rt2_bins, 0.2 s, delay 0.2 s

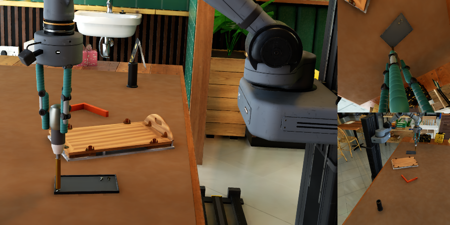R 570 115 167, 1 -2 -100, -99 -17 -1, 37. Base. Camera 337 1227 528, -1 -96 -28, -100 -1 6

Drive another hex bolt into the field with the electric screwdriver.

0 118 115 127 147 116 131 216 128 128 128
